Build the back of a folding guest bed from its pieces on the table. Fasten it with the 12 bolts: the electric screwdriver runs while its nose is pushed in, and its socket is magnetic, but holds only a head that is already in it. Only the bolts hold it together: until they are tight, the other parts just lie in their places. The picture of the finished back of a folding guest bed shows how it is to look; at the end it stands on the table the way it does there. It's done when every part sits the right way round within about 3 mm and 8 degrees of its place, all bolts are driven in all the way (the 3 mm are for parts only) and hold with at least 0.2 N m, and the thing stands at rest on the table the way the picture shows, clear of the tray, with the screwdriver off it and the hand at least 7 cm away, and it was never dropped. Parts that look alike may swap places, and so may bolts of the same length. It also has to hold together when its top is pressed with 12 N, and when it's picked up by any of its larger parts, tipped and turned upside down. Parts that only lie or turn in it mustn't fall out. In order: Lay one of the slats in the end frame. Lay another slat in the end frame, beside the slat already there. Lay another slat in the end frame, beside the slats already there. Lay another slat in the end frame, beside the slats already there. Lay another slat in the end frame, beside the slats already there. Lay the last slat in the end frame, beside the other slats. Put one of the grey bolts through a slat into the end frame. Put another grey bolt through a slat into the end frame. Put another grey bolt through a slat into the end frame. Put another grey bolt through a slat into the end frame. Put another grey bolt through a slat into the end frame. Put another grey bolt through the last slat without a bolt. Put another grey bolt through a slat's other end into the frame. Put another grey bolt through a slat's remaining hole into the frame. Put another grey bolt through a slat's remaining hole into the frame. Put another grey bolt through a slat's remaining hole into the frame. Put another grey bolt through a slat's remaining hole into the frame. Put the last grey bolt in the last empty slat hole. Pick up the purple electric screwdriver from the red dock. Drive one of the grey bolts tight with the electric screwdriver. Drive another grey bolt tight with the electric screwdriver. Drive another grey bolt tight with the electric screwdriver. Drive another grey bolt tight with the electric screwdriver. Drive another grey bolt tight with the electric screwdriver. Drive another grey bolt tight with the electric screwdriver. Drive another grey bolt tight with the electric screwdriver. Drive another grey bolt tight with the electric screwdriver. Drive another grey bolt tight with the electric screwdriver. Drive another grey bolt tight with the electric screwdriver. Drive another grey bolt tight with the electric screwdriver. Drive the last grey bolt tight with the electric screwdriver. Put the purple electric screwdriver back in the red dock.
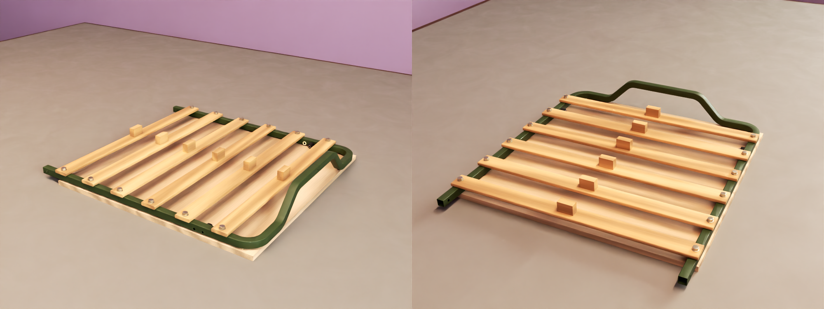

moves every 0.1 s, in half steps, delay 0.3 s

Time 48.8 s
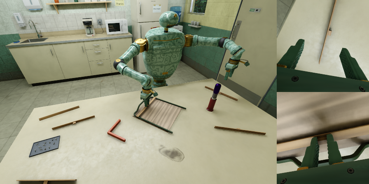C534 R512667455502600500444501417017e459600503 L681634497501600500421501439070e693580569

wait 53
R500502500500500500517
hold
hold
hold
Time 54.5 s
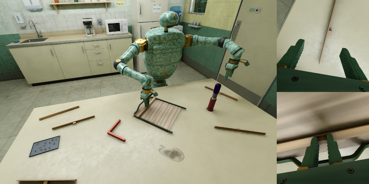C534 R512667454502600500444501417031e459600503 L681634497501600500421501439070e693580569

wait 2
L500500500500500500495
R498496502 L501508496
R498492502 L502520491
R500480500 L504540483
R500466502 L507564476e490520474
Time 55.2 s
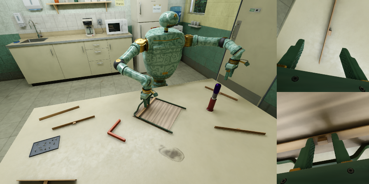C534 R512668454502600500444501417034e459600503 L681635497501600500421501439070e693580568

R498448502 L508578473500500500495
R500432502 L508582473
R500432502 L507580478498500498495
R498442500 L506574482
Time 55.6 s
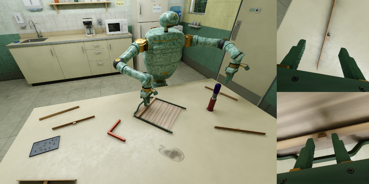C534 R512662455502600500444501417034e457597503 L683646492501600501421501439060e690585563

R500462498 L503564487500500498495
R500484498 L500552492
R500496500 L499538496498500500495
L500524498
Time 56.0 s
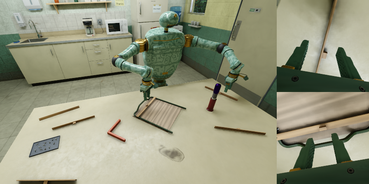C534 R512648455502600499444501417034e456591502 L684663488501600501421502439050e687593558

L500512498498500500495
hold
L500498500500500498495
hold
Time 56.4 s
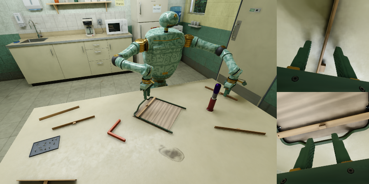C534 R512647454502600500444501417034e457591502 L684671487501600501421501439040e685596556

L500498502500500500495
hold
L500500500500500500495
hold
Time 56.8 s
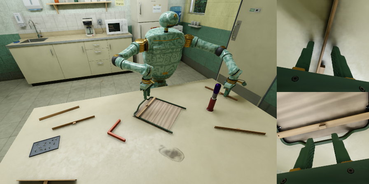C534 R512648454502600500444501417034e457591502 L684671487501600501421502439030e685596556

L498498502500500500495
L500498502
L500498500500500500495
hold
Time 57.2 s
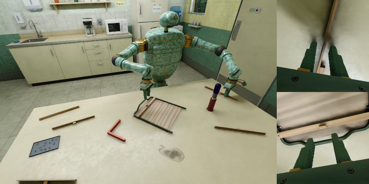C534 R512648454502600500444501417034e457591502 L684671486501600501421501439020e685596556

L500498502500500500495
L500498502
L500500500500500500497
hold
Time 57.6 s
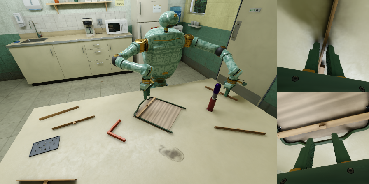C534 R512648454502600500444501417034e457591502 L684671486501600501421502439009e685596556

L498500500500500500497
hold
L500500502
L500500502500500500505
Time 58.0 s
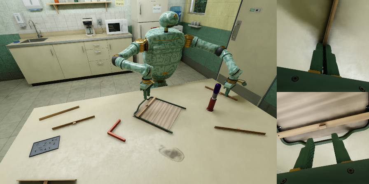C534 R512648454502600500444501417034e457591502 L684671487501600501421502439004e685596556

hold
hold
hold
hold
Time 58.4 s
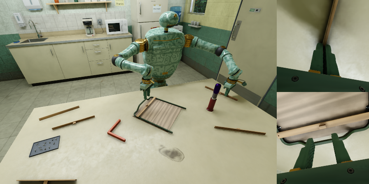C534 R512648454502600500444501417034e457591502 L684671487501600501421502439004e685596556

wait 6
R509496504500496498500 L500494500
R523492509499490496500 L500482500
R547486518500482492500 L494464501498498502500
R574478528501472487500 L486448501497500505500
R590472535500464484500 L467444497492500510500
R596470535500460482500 L439452495485500522500e516480525
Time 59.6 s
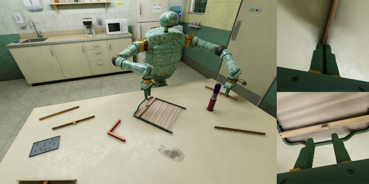C534 R516647456504600500449502414034e458591501 L684668486501600501421501439004e686594557

R597470537502460481500 L414462493478502530500
R599470539502460481500e547512479 L398468493475502534500
R597470539500460482500 L391472492474502537500
R595470540502460481500 L389474488472502537500
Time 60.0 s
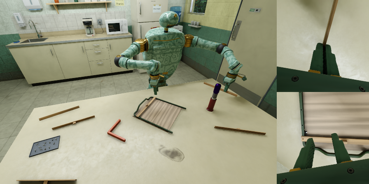C534 R536641463516599503475507403034e466591497 L674657486490599492421487440004e689591562

R593470540501462479500 L389474490472502539500
R593470540501462479500 L390472492472502539500
R591468541500460482500 L390470494472502537500
R589468537500460482500 L390468496472500537500e499522513
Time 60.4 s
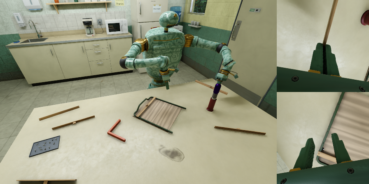C534 R558634472528596511507509401034e477593492 L650651484464589473428455447004e691594568

R589468537502462481500 L397466497472500537500
R589466537502462481500 L405464497473502535500
R584476534500466484500 L423470497480502527500
R575500530499476486500 L451480499488500517500
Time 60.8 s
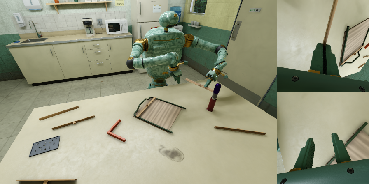C534 R578627480536591521538507408034e492592489 L626645483442569457444428459004e691599571

R555522526500486492500 L475490499494500510500
R534536521501494496500
R517534512e514530507 L498498500498500500500
R508520506
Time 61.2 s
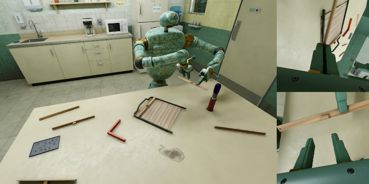C534 R595625487540587530558502419034e506593488 L612640482431552450458415470004e689603570

R505508505
hold
L500500500
hold
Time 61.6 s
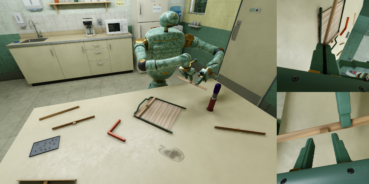C534 R599631490540586531559502419034e508597489 L612639482430551450458414471004e689603570

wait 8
R500500502
R507508505
R516518509
R519526510498500500500
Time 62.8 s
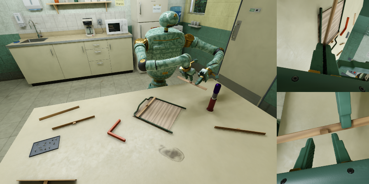C534 R600631490540586531559502419034e508597489 L612640482430551449458414471004e689604570

R519528510
R514522507
R507514505
R503506503
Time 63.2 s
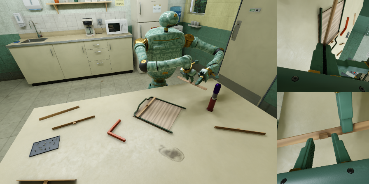C534 R603635491540586531559501419034e511600490 L612640482430551449458414471004e689604570

R501502504500500498500
hold
R498498500500500500494
hold
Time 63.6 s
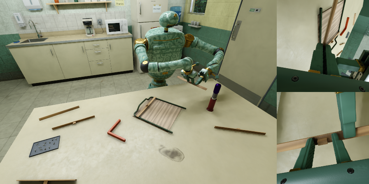C534 R605638492540586531559501419034e512601491 L612639482430551449458414471004e689604570

hold
R500500502500500500494
hold
R500500500500500500494
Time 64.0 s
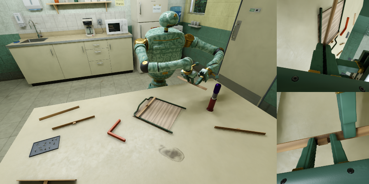C534 R605638492540586531559501419028e512601491 L612640482430551449458414471004e689604570

hold
R498498500500502500494
hold
hold
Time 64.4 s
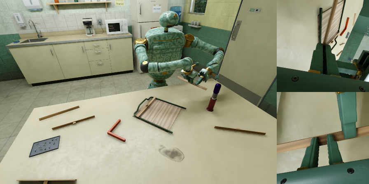C534 R605638492540586531559501419017e512601491 L612640482430551449459414470004e689604570

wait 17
L500498502500500500517
hold
hold
hold
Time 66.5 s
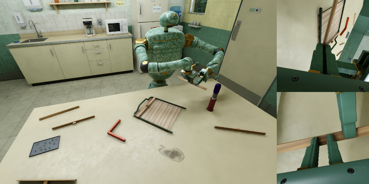C534 R604638492541586531559501419017e512601491 L612640482430551449459414471004e689604570

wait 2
L503496503500500500530
L510490510
R498500500 L524482523500504498500
R496500499 L539476538500510490500
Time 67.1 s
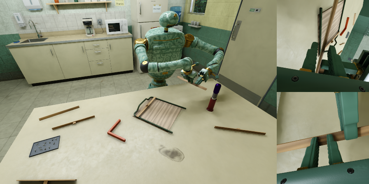C534 R604638492541586530559501419017e512601491 L612639482430551450459414470025e689603571

R481504490499508504500 L543478546503520479500
R460508476500518508500 L537486545504532464500
R438512463501528512500 L531496544505544452500
R420516455500534516500 L529500545506550443500e499464469
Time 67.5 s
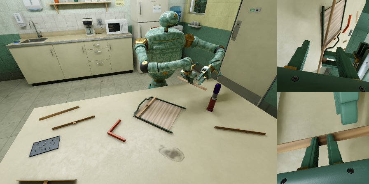C534 R603639491540587529557501418017e510601491 L620635489431557455449418474051e693598577

R407514453500538518500 L531500544505552441500
R401512453500538518500 L535498545507552441500
R401512453499538521500e433492505 L539498544507552441500
R403512450499538521500 L540496542507554441500
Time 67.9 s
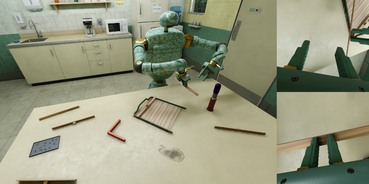C534 R586642482537591520534507406017e496601490 L627634499448583479416446496051e693591573

R406510448501538520500 L538494541507550443500
R408508447500540518500 L532492534505542452500
R408506447498540519500 L524494523504532464500
R406510448499538521500 L511498514503518479500
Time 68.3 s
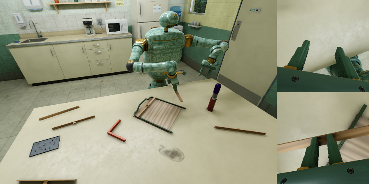C534 R565645471527596510504510401017e482598492 L636633508483599496406485529051e691585565

R404512446501538520500 L504500507502508489500
R402508448500538518500
R405508454500538518500
R411514459498536517500
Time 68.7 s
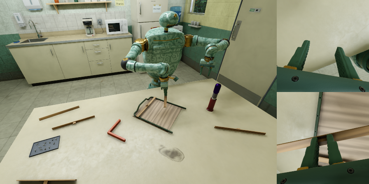C534 R544647459515599504472508404017e473595494 L639633511501600499410501544051e690582562

R427522469499528515500
R457530481500518510500
R482530492499508506500
R496520499498502502500
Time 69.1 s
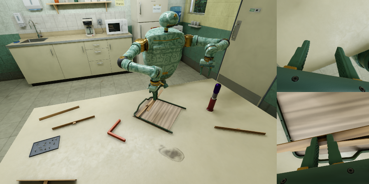C534 R524651450503600501448503415017e467593496 L639633511501600499410501544051e690582562

R500508502
R500502502
hold
R500498500
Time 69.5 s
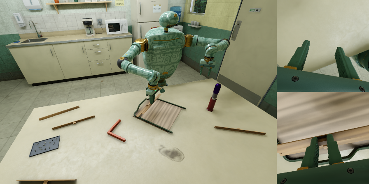C534 R522656448501600501444501417017e468595496 L639633511501600499410501544051e690582562

hold
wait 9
R500508500
R500520500500500498500
R500534500
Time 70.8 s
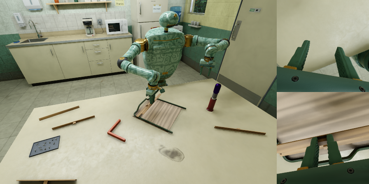C534 R522656448501600501444501417017e468595496 L639633511501600499410501544051e690582562

R502542498497502497500
R502538498
R500528500e503524505
R500518502
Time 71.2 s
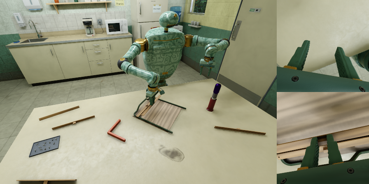C534 R522662448502600501444502417017e468598497 L639633511501600499410501544051e690582562

R502512502
hold
hold
hold
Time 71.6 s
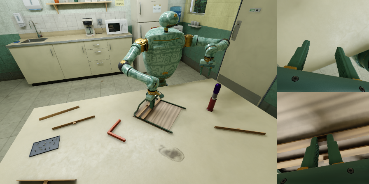C534 R522667448503600500444501417017e469602498 L639633511501600499410501544051e690582562

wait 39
R500502502500500500517
hold
hold
hold
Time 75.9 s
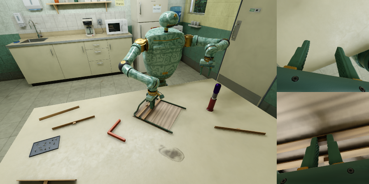C534 R522668448503600500444501417017e469602498 L639633511501600499410501544051e690582562

hold
R498498500
hold
R500496500
R500490500
R500476502
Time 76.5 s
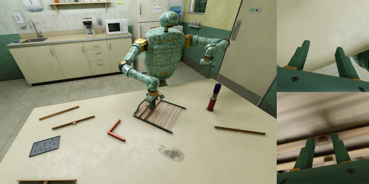C534 R522668448503600500444501417034e469602498 L639633511501600499410501544051e690582562

R499462506500498500500
R499450523500494500500
R499442541500490500500
R502440563500486502500
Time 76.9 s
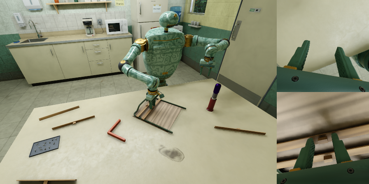C534 R522664448503600500444501417034e468600497 L639633511501600499410501544051e690582562

R503440577502482502500
R503440585502480502500
R503440585502478502500
R505442583502478502500
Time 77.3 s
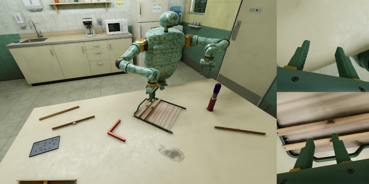C534 R523652459502600499452500412034e461593500 L639633511501600499410501544051e690582562

R508446578502480502500
R506458560502486502500
R503472540504492501500
R501486520504496501500
